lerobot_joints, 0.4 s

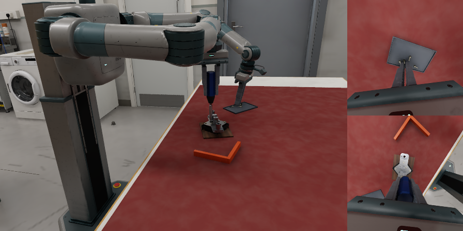R joints 86 9 -86 102 -94 95 -15, 521 60 167, 0 0 -100, -95 -30 0, 34. L joints 91 42 -118 82 -81 75 20, 617 356 22, -20 6 -98, -30 -95 0, 6. Torso joints 676. Base. Camera 672 -957 488, -28 88 -38, 96 27 -6
{"right_j1.pos": 85.9, "right_j2.pos": 9.4, "right_j3.pos": -85.6, "right_j4.pos": 102.1, "right_j5.pos": -93.5, "right_j6.pos": 94.5, "right_j7.pos": -14.9, "right_grip.pos": 27, "left_j1.pos": 91.4, "left_j2.pos": 41.9, "left_j3.pos": -117.7, "left_j4.pos": 82.4, "left_j5.pos": -80.8, "left_j6.pos": 74.8, "left_j7.pos": 19.8, "left_grip.pos": 5, "t1.pos": 676.0, "forward.pos": 0.0, "left.pos": 0.0, "turn_left.pos": 0.0}

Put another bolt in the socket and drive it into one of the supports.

{"right_j1.pos": 85.3, "right_j2.pos": 9.6, "right_j3.pos": -85.9, "right_j4.pos": 102.1, "right_j5.pos": -94.0, "right_j6.pos": 94.1, "right_j7.pos": -15.1, "right_grip.pos": 19, "left_j1.pos": 90.9, "left_j2.pos": 41.6, "left_j3.pos": -117.7, "left_j4.pos": 81.8, "left_j5.pos": -80.9, "left_j6.pos": 74.4, "left_j7.pos": 19.5, "left_grip.pos": 6, "t1.pos": 675.5, "forward.pos": 0.0, "left.pos": 0.0, "turn_left.pos": 0.0}
